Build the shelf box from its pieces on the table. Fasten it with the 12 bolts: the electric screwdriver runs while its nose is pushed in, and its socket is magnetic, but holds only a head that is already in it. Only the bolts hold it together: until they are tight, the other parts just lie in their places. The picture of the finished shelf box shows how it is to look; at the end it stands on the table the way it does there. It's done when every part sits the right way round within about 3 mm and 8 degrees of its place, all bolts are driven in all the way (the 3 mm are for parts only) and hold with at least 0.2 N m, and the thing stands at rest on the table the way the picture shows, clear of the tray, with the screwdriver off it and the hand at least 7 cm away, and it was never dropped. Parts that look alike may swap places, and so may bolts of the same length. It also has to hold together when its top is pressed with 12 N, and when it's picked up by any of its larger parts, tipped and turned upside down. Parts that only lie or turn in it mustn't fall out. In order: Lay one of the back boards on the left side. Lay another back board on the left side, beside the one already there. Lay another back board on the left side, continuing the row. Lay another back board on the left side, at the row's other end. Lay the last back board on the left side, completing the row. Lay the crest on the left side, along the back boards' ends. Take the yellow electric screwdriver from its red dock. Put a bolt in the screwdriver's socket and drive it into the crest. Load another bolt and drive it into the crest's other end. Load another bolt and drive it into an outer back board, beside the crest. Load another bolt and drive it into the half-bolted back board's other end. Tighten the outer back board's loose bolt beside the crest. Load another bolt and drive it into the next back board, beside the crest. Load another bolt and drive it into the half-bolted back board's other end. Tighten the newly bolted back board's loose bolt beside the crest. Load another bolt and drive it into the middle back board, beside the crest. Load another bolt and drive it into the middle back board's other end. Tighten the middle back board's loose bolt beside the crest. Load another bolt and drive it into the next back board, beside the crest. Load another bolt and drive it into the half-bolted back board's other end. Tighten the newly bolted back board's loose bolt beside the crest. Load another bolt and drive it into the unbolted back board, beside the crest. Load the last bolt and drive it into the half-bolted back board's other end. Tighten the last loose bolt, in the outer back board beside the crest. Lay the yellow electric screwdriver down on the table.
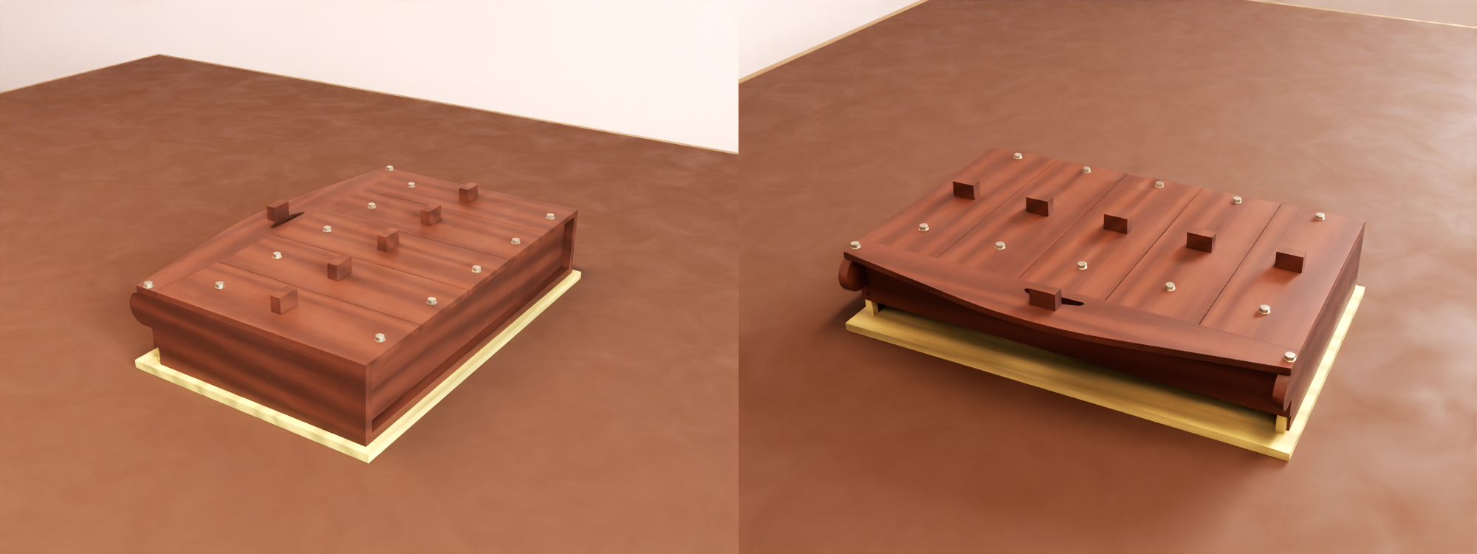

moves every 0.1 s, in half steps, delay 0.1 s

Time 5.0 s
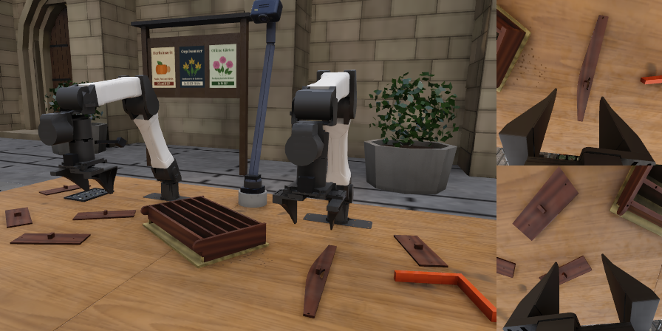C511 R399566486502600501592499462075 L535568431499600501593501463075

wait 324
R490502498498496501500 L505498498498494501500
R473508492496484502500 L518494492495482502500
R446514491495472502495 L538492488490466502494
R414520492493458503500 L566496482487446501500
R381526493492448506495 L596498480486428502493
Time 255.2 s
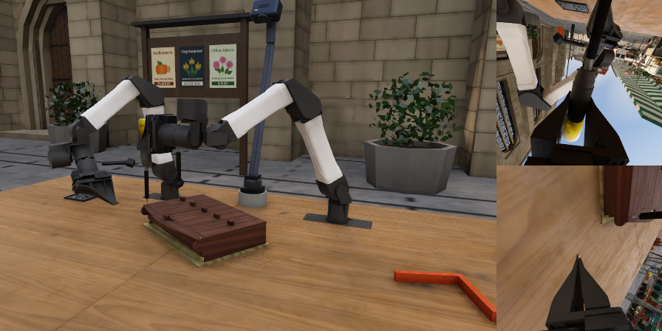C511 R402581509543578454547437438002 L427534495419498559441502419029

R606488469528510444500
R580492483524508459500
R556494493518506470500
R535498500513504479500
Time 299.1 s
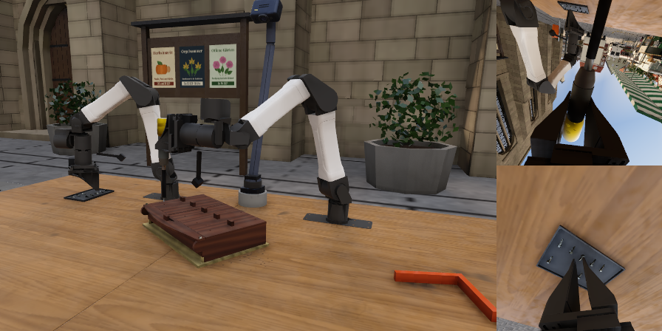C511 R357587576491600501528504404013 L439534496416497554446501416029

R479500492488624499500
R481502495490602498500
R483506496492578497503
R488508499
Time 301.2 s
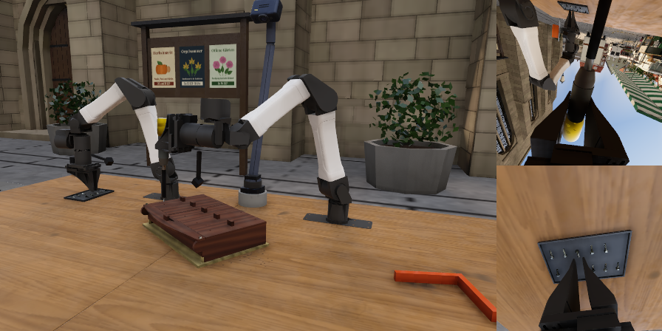C511 R354588575492600502462499407016 L439534496416497554446501416029

hold
hold
hold
hold
hold
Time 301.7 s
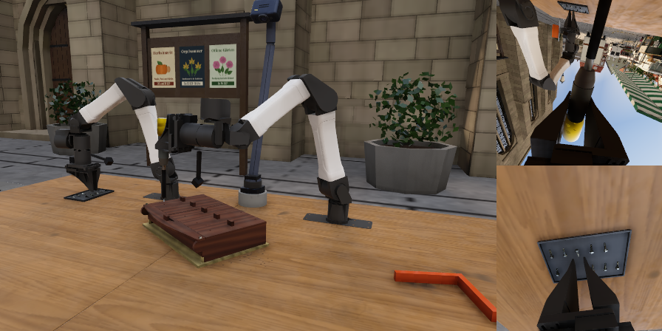C511 R354587576492600502462499407014 L439534496416497554446501416029

hold
R500502500498502496500
R506506499498500495500
R516510497498500490500
R518512496499498487503
R520514496
R517514495497498488497
hold
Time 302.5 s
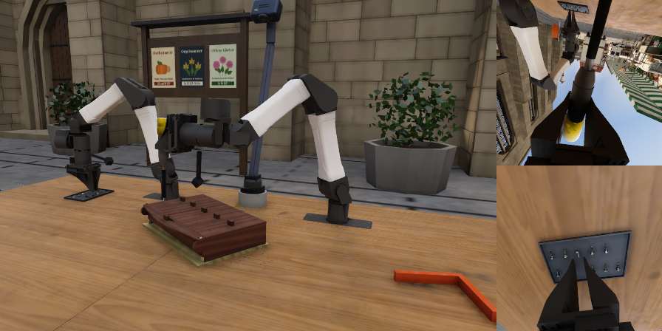C511 R354588575494600502463499407016 L439534496416497554446501416029

hold
hold
hold
hold
R510508498499500492503
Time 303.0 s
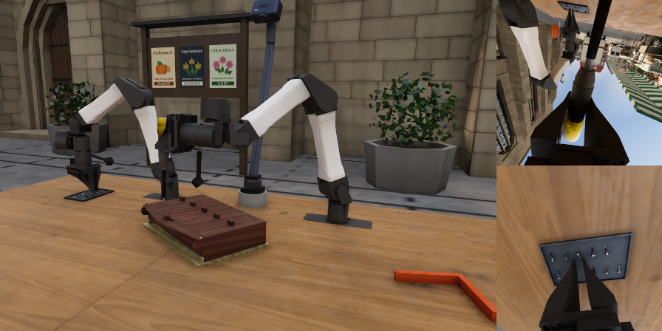C511 R355588575495600501463499407013 L439534496416497554446501416029

hold
R510508498499500492497
R508508499
hold
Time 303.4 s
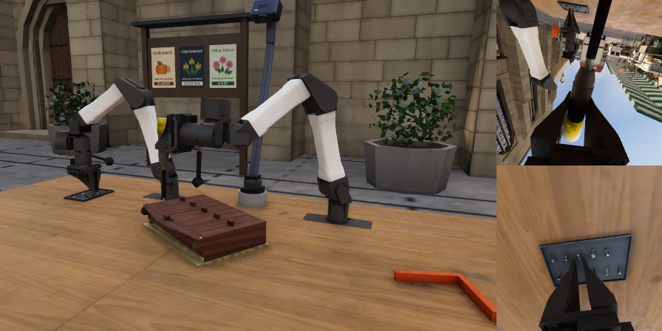C511 R355588575496600501463500407013 L439534496416497554446501416029

hold
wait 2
R505506498498500496503
hold
R506506499498500496497
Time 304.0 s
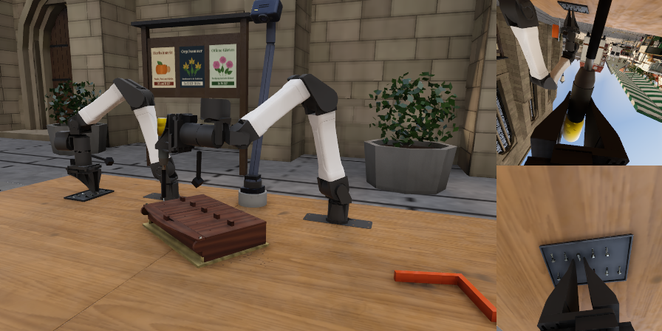C511 R355588575496600501463500407016 L439534496416497554446501416029

hold
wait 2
R505506498
R499510498
R489516500500500500503
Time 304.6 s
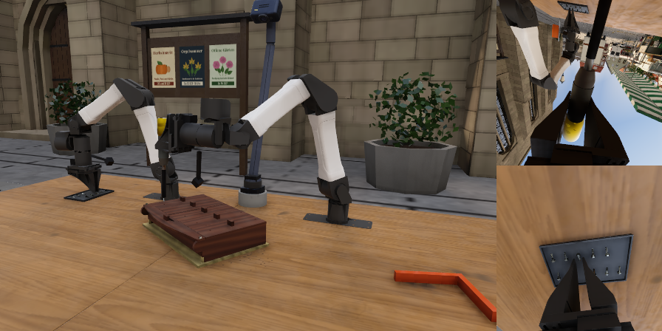C511 R355588575496600501462500407012 L439534496416497554446501416029

R487520501
R487520501500500500497
R487520501
R490518502500500500500
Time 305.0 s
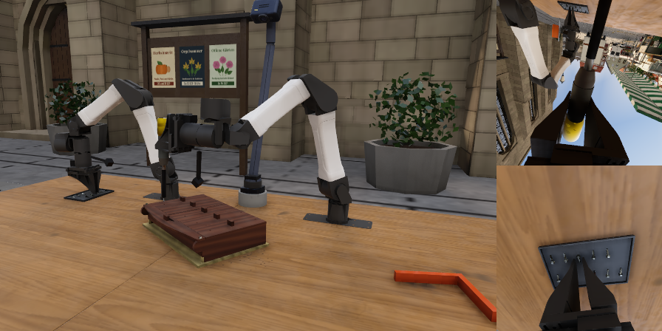C511 R355590575497600501463500407012 L439534496416497554446501416029

hold
hold
hold
R494512501500500500503
R494512501500500500503
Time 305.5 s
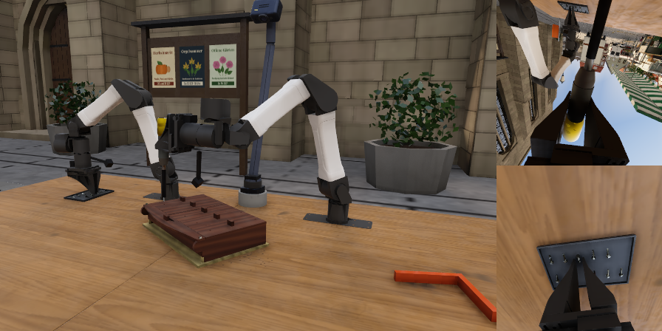C511 R355590575496600501463500407012 L439534496416497554446501416029

R493512499498500501497
hold
hold
hold
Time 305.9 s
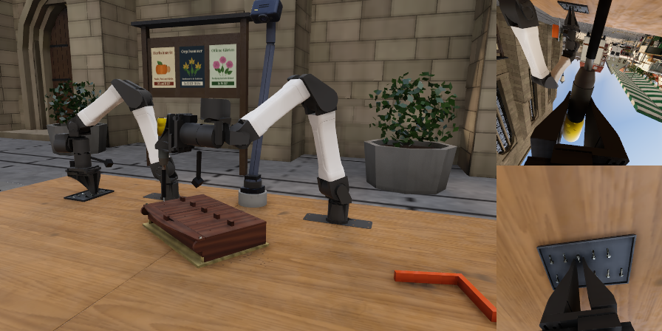C511 R355590575496600501463500407012 L439534496416497554446501416029

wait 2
R494512501500500500503
hold
R493512499500500500496
hold
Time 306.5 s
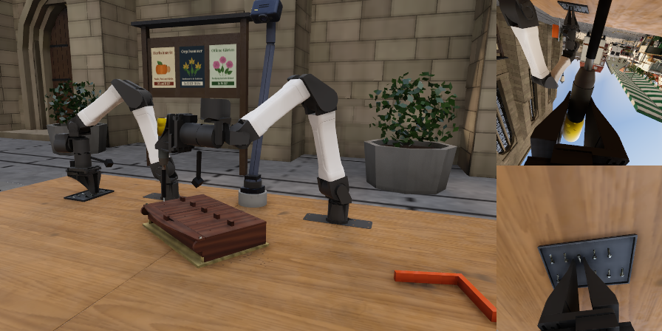C511 R355590576497600502463500407015 L439534496416497554446501416029

hold
R494512501500500500500
hold
hold
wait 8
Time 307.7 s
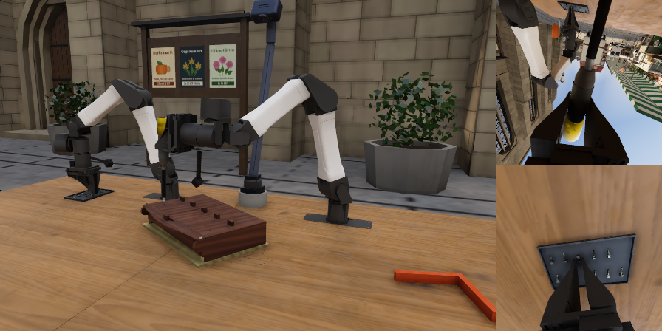C511 R355590575496600501463500407011 L439534496416497554446501416029

hold
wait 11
R494512501500500500497
hold
hold
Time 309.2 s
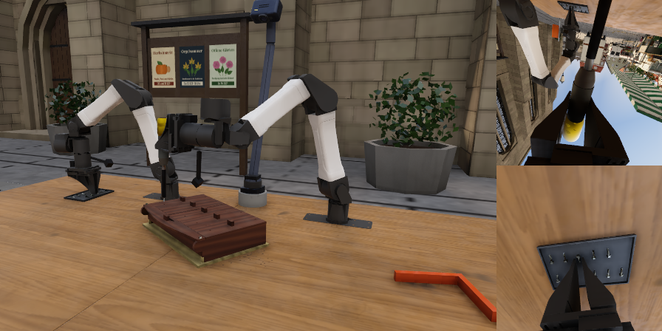C511 R355590575496600501463500407011 L439534496416497554446501416029

R494512501500500500497
hold
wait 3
R492502501501500502500
R487486501501500508500
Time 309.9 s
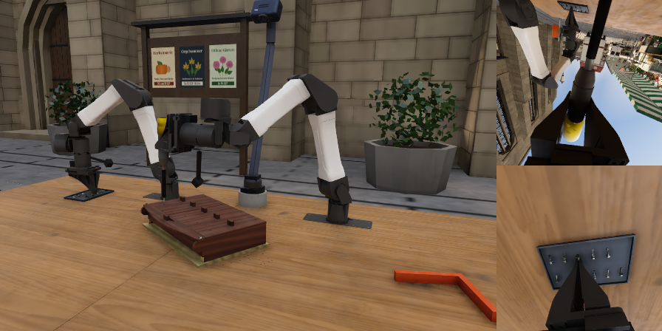C511 R355590575496600501463500407002 L439534496416497554446501416029

R485472496500500515500
R489462485497502519500
R494448467493502525500
R509438446486502528500
R530438419478500529500
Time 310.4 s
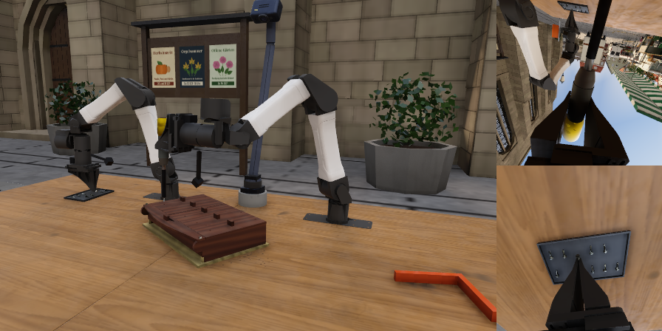C511 R354586574490600501463497407002 L439534496416497554446501416029

R549446398470498526500
R566454386465496524500
R578462379461494520500
R582470374457492517500
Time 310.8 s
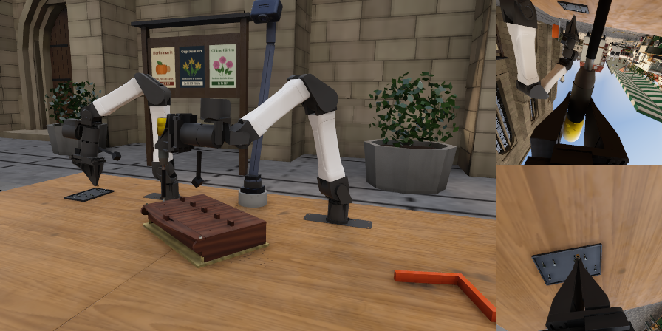C511 R361579562479597490466483407002 L439534496416497554446501416029

R584478373454488509500
R583488372452486501500
R586496366450482491500
R590502362448480481500
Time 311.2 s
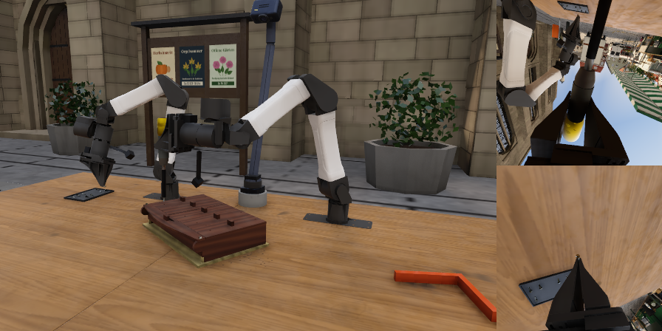C511 R374576546477593472474466410002 L439534496416497554446501416029

R599502363447478473500
R605498371449478468500
R610494382452478464500
R615488395454478461500
